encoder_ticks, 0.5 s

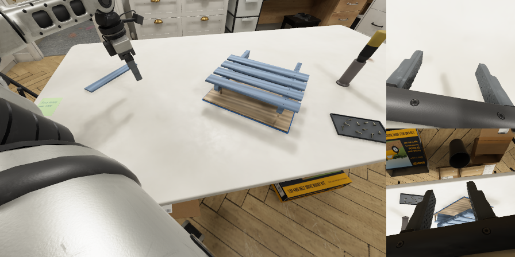R joints 114 89 -97 119 -67 78 152, 375 -302 184, 25 43 -87, -86 50 0, 47. L joints 111 91 -107 88 93 -85 155, 383 544 100, 16 -7 -98, -36 -93 0, 79. Torso joints 292. Base. Head 39 49. Camera 100 49 402, 51 41 -76, 63 -78 0
3339,3060,939,3402,1281,2930,3772,47,3315,3087,829,3049,3111,1082,3817,79,292,0,0,2048,2492,2607

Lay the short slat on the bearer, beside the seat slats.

3349,3054,946,3396,1288,2944,3778,47,3310,3172,862,2904,3088,1088,3755,87,285,0,0,2048,2491,2607
